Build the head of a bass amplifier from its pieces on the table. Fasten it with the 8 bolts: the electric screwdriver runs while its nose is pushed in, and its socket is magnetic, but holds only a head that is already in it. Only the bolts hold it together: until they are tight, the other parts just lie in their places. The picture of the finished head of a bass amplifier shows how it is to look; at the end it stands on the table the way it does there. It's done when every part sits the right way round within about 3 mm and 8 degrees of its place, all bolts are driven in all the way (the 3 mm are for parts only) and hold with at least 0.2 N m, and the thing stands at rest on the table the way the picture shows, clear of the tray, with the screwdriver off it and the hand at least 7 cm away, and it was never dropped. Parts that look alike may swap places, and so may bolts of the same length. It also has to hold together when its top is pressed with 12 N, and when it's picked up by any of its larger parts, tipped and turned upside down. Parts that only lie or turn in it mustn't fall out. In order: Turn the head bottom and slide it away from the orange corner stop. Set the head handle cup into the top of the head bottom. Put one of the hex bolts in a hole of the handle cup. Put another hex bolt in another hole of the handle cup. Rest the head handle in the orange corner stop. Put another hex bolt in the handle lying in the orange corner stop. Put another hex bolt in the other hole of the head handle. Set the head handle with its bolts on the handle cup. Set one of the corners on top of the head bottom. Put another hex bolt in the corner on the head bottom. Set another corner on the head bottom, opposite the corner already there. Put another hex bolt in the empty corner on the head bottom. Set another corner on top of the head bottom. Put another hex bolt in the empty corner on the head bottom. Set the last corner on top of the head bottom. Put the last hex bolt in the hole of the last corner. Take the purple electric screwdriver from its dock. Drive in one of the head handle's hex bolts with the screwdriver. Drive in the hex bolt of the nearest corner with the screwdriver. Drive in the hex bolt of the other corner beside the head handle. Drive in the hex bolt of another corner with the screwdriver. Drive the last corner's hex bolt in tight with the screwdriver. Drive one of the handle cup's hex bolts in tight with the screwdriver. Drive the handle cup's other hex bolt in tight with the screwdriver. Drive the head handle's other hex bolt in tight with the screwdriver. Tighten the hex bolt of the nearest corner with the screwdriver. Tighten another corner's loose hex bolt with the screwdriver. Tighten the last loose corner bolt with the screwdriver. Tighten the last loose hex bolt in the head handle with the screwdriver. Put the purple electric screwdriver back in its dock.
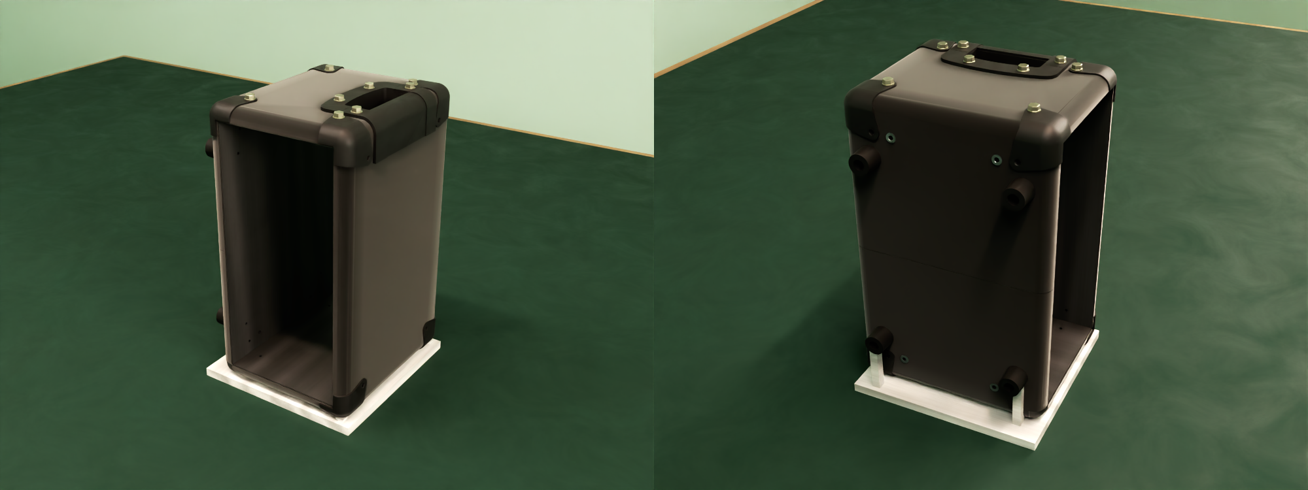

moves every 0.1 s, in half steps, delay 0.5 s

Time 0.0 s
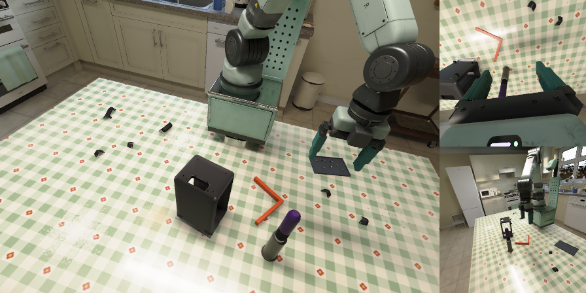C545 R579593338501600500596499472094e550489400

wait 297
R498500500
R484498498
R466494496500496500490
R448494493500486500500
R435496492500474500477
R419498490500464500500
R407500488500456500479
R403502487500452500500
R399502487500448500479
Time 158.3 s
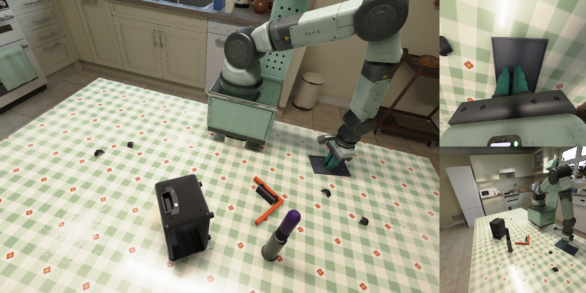C545 R627662395500600501483499598011e599527397

hold
hold
hold
hold
R500500500500500500489
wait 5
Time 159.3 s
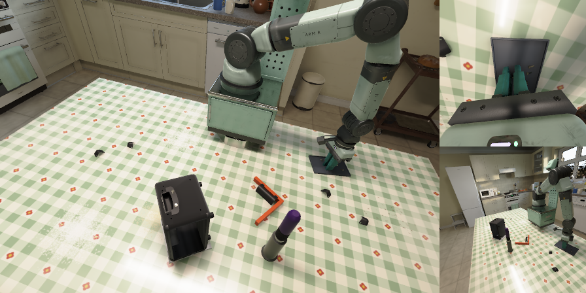C545 R627663395500600501483499598011e600527397

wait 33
R500496500500502500500
R498482500500504502500
R496468499501508506500
R496462498502516514500
R496464498503524521500
R495464495507534527500
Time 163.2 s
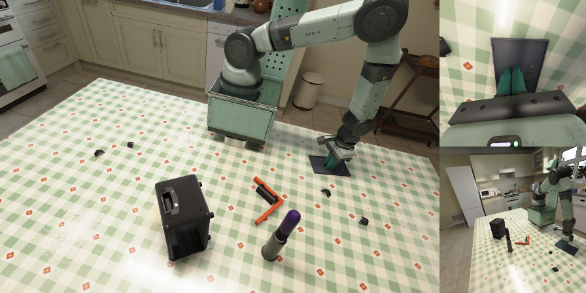C545 R627663396500600501483499598006e600527397

R492464497510540532500
R490462497512544536500
R488460496514548536500
R485460494518548535500
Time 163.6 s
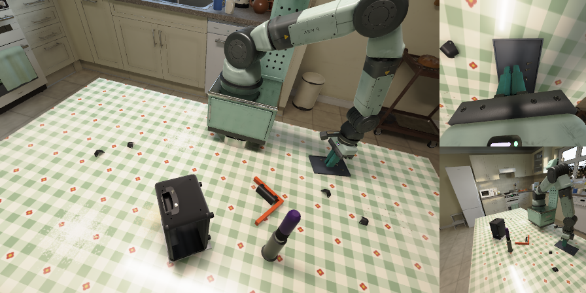C545 R627657395495600502489498599006e597524396

R481462491520550533500
R481462493522550531500
R481460493522552529500
R481460493525552525500
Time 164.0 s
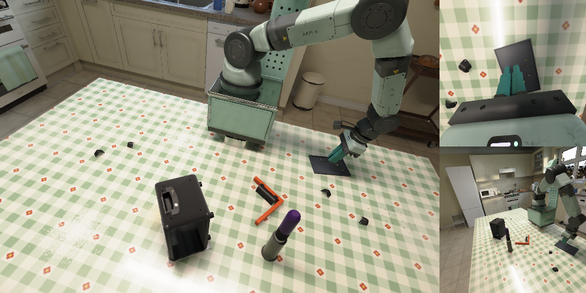C545 R625649394474596512519493598006e595525393

R481458491525554521500
R479460489526554519500
R475462489526556515500
R473462490527556512500
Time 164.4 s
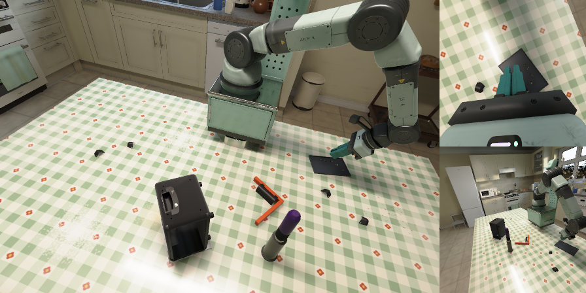C545 R622640393461585537555489583006e593529386

R471458490525556507500
R470456486524556505500
R466456482522558501500
R462460479521558497500
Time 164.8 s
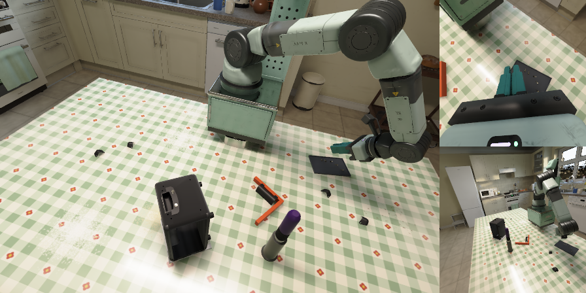C545 R617632391469569565584488552006e585532378

R458462479519560494500
R454466478517560492500
R451470476513560492500
R445478475509560489500
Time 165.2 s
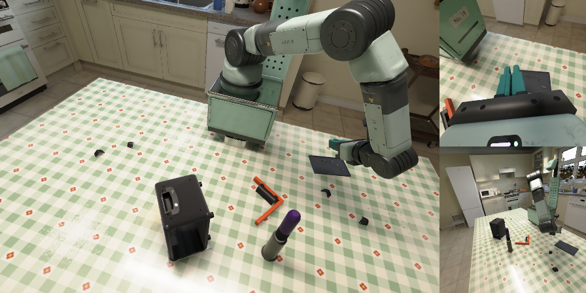C545 R611623389497554584599488511006e570528369

R441488474505558489500
R435502469504560488500
R432516465501560490500
R430534465499560492500e397524501
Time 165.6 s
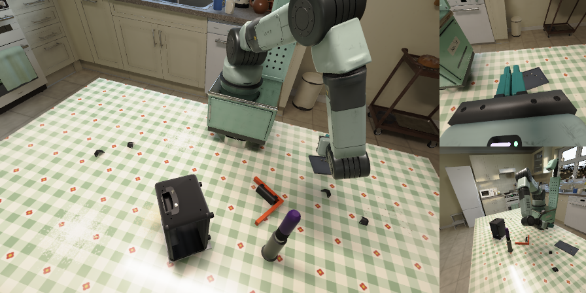C545 R602615384537541584593486466006e549522365

R428552463499562494500
R434566465500560498500
R438580466500558502500
R450592467503552506500
